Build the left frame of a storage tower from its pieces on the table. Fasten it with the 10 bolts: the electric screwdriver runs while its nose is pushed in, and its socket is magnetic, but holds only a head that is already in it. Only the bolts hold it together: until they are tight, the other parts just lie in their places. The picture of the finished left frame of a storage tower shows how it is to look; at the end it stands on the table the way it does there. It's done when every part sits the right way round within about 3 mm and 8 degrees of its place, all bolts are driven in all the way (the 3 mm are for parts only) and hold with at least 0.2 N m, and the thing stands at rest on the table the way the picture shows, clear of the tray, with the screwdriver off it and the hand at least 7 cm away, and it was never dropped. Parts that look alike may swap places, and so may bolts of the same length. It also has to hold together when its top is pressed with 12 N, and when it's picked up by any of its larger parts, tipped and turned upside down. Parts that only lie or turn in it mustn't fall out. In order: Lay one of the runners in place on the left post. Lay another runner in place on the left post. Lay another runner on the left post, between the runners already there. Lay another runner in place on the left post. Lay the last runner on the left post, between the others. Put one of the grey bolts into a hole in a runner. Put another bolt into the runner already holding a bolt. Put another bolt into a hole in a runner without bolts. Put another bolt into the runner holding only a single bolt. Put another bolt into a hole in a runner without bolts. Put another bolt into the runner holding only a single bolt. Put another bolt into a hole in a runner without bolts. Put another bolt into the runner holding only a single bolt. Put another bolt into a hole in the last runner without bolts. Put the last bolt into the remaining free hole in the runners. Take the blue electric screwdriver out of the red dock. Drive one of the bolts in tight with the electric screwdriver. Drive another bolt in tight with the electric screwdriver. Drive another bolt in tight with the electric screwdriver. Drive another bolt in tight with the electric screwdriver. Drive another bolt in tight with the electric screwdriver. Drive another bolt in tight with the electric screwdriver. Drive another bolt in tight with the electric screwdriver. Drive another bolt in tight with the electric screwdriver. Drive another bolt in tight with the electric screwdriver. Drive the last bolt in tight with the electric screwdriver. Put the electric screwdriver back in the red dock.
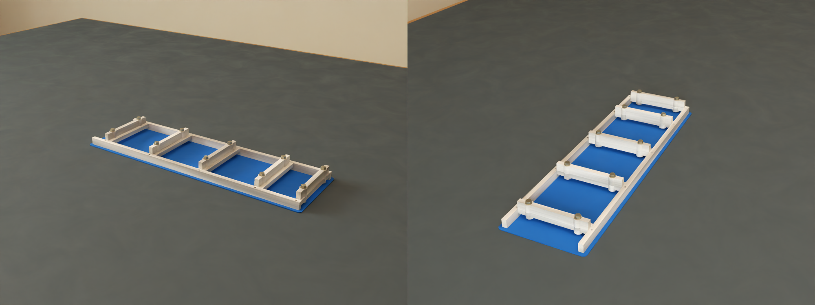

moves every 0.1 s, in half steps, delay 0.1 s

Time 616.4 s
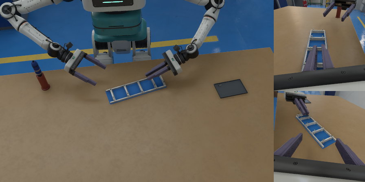C551 R433768490585542468464500407109e320709552 L495776491413540470461482590018e586723572

L602508491551478480500
L606508491549474480500
L608508493547472478500
L606510491545470475500
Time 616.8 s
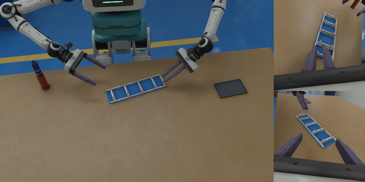C551 R433768490585542468464500407109e320709552 L518778489427563475441459570018e590707571

L602508489543466475505
L602508491539464475500
L604510493537462474504
L606512491535460474500
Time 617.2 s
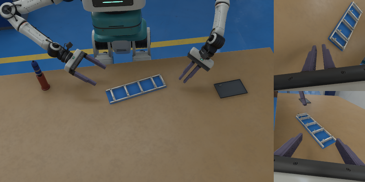C551 R433768490585542468464500407109e320709552 L541779486446582481419455537023e591703570

L606514487534460474500
L606510489532458472500
L606508491528456469500
L604510493524456469500
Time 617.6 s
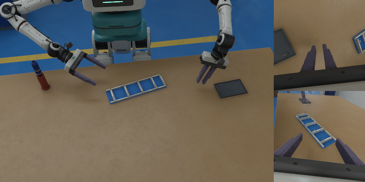C551 R433768490585542468464500407109e320709552 L565781484470595490405469499022e590707566

L597512494522456469505
L587510495518460470500
L569508497511468475500
L543514497506480483500
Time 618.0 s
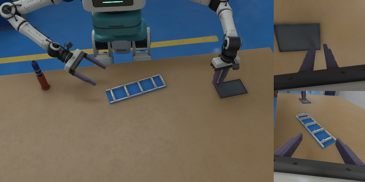C551 R433768490585542468464500407109e320709552 L587783483495600499407495463027e587713558

L521520497503490490497
L508524497
L502522500500498498500
L498518502500500498507
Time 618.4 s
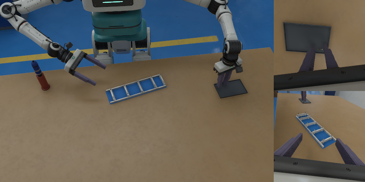C551 R433768490585542468464500407109e320709552 L590787482499600500409500458027e586714557

L498510500
L498506500
hold
L498502500
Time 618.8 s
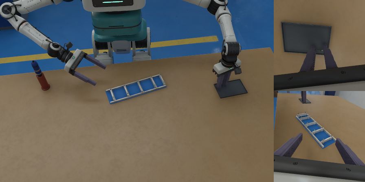C551 R433768490585542468464500407109e320709552 L590789482500600500409500458024e586715557

L498502500
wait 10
L500502500
hold
hold
hold
hold
hold
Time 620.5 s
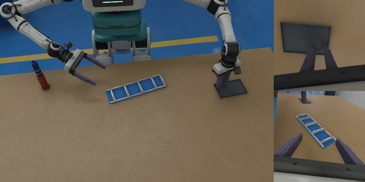C551 R433768490585542468464500407109e320709552 L590790482500600500409500458024e586715557

hold
hold
hold
L500500500500500500490
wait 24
L500496500
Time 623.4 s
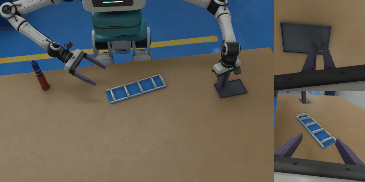C551 R433768490585542468464500407109e320709552 L590790482500600500409500458018e586715557

L500490498
L505486495
L511486489
L514494486
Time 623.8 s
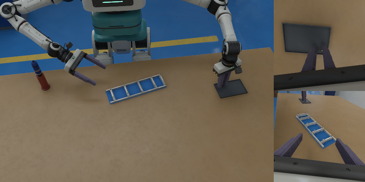C551 R433768490585542468464500407109e320709552 L591787481500600500409500458018e586715556

L511506489
L507510495
L504510499
L502508500
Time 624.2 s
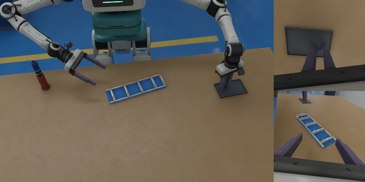C551 R433768490585542468464500407109e320709552 L593788480500600500409500458018e585716554

L500506500
L500504500
hold
L500502498
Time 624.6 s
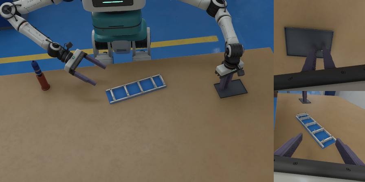C551 R433768490585542468464500407109e320709552 L593790480500600500409500458018e585717554

hold
L500500498
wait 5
L500500500500500500514
L500500500500500500508
hold
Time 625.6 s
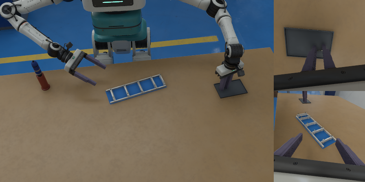C551 R433768490585542468464500407109e320709552 L593790479500600500409500458018e585717553

hold
hold
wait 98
L500498500
L500490502
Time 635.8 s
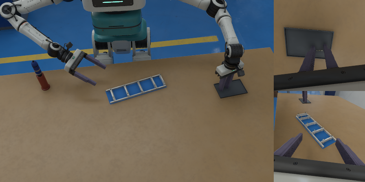C551 R433768490585542468464500407109e320709552 L593790479500600500409500458026e585717553

L500484502500504500500
L500486502500512500500
L498490502500522498503
L498496502502538498500
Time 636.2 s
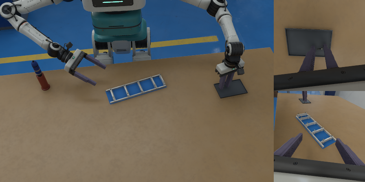C551 R433768490585542468464500407109e320709552 L593787480500600500407500464026e585716554

L498500504502550496496
L496500503502558496500
L496500501504562497490
L494500499504564497500
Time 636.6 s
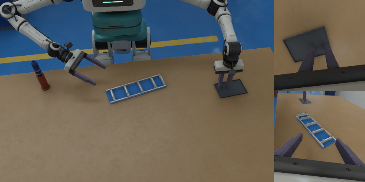C551 R433768490585542468464500407109e320709552 L592787480503600502400503503029e585715554

L494500499504564497492
L496500501504564497500
L494500499506564499500
L494498497506560499500
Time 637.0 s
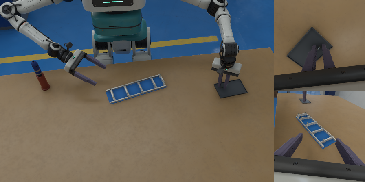C551 R433768490585542468464500407109e320709552 L591787481507600503414505550018e585715553

L496498498506554499496
L496498500506544499500
L496500500504534499500
L496500498502526498500
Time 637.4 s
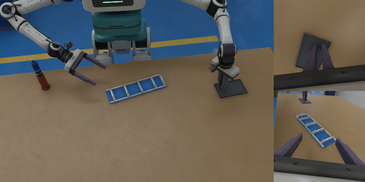C551 R433768490585542468464500407109e320709552 L590786480509599505439502579014e585715552

L498500498502520500500
L498500498502512500500
L498502500502506500500
L500502500500502500500
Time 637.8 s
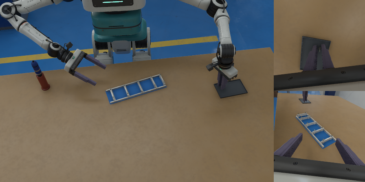C551 R433768490585542468464500407109e320709552 L590786480510599505450501587014e584715551

hold
hold
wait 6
L498500500502506500500
L498504502502514500500
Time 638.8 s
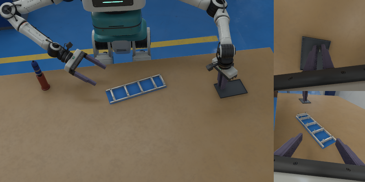C551 R433768490585542468464500407109e320709552 L590786480510599505450501587014e584715551

L498510500502514498500
L498516500502512498500
L498514498
L500506500500502500500
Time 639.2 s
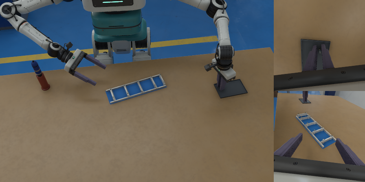C551 R433768490585542468464500407109e320709552 L589788480511599505459500591014e584716550

L500502502
hold
hold
L500502498
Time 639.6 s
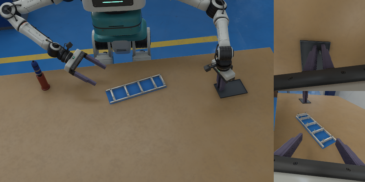C551 R433768490585542468464500407109e320709552 L589789480511599505460500591014e584716551

hold
L500504498
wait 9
L500504500500500500486
hold
hold
hold
hold
L500504500
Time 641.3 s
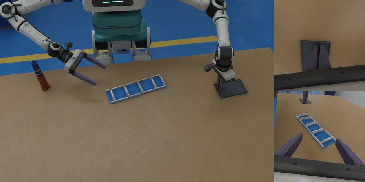C551 R433768490585542468464500407109e320709552 L589789480512599505460500591006e584716551

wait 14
L500500500
L502494500
L502482500
L498470500500500502500
L488468500497500506500
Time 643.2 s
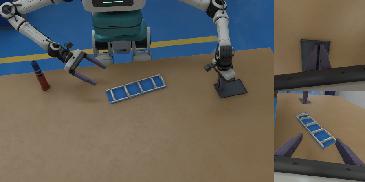C551 R433768490585542468464500407109e320709552 L589788480511599505460500591006e584716551

L468476500497502512500
L445484501494502519500
L422488498491500527500
L408488496488502533500
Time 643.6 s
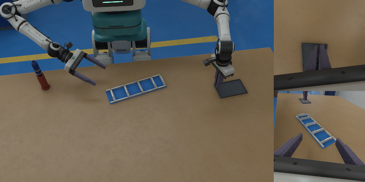C551 R433768490585542468464500407109e320709552 L582782480503600502460499592006e585713553

L404488498487502537500
L402488498487502539500
L400488497487502539500
L398490497487502539500
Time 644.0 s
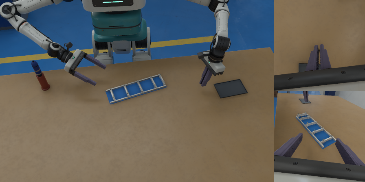C551 R433768490585542468464500407109e320709552 L562780479477597493462498592006e587712558

L400490495485502538500
L400488497485502538500
L400488497485502538500
L400488497485500536500
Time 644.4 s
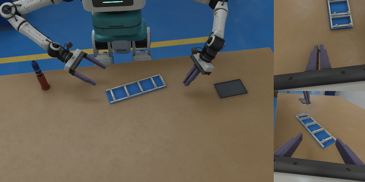C551 R433768490585542468464500407109e320709552 L539777479451586484464497593006e588712562

L402488498485500536500
L402488498483502536500
L401490500483502536500
L401490502485500536500
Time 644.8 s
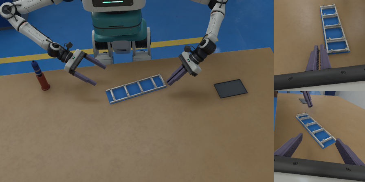C551 R433768490585542468464500407109e320709552 L517775479429567476466498594006e588715564

L403490500485500536500
L407492498486500534500
L416496497486500532500
L432500499489500527500
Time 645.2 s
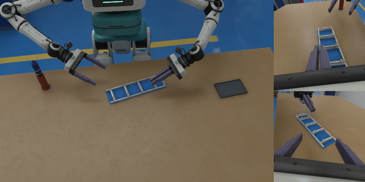C551 R433768490585542468464500407109e320709552 L495773479414542471467499594006e584727565

L456510500492500517500
L476516501495500509500
L490520499
L496522498
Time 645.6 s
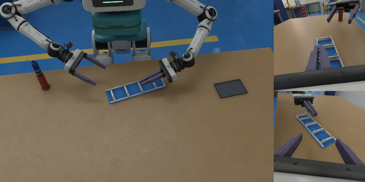C551 R433768490585542468464500407109e320709552 L484774479409527469467500595006e578738566

L500518498
L500512500
L500508500
L500506500
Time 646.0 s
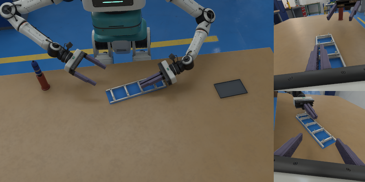C551 R433768490585542468464500407109e320709552 L484778479409527469467500595006e576741566

L500506498
hold
L502502498
L502502500
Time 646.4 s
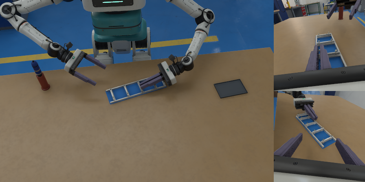C551 R433768490585542468464500407109e320709552 L484779479409527469468500595006e575742566

L502502500
hold
L500500500
hold
L498500500
L498500498
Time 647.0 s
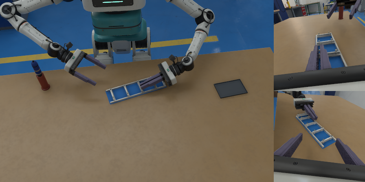C551 R433768490585542468464500407109e320709552 L484780479409527469467500595006e575742566

L500502500
L502502500
hold
hold
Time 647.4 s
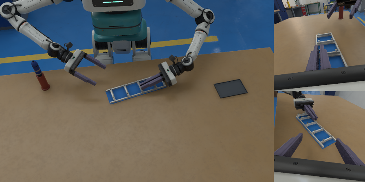C551 R433768490585542468464500407109e320709552 L484780479409527469467500595006e575742566

hold
hold
hold
hold
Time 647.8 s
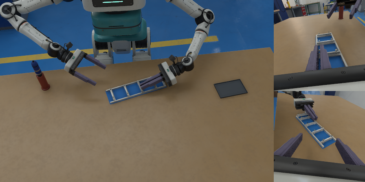C551 R433768490585542468464500407109e320709552 L484780479409527469467500595006e575742566

hold
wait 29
L500502502
L500504502
L498506500
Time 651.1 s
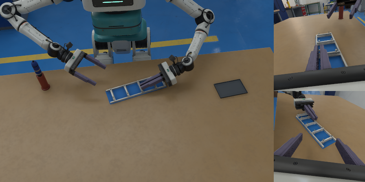C551 R433768490585542468464500407109e320709552 L484780479409527469467500595006e575742566

L498508500
L500506500
L500506500
hold
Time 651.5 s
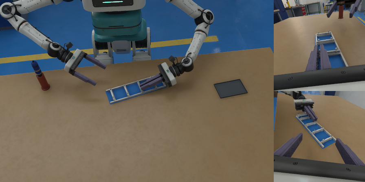C551 R433768490585542468464500407109e320709552 L484782479409527469467500595006e575743566

L500504500
hold
L500504502
hold
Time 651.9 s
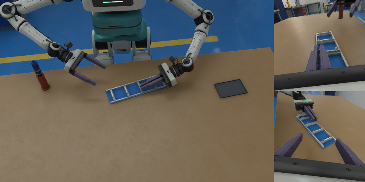C551 R433768490585542468464500407109e320709552 L484782479409527469467500595006e574743566

L498504502
L496504500
L496504498
L498502498
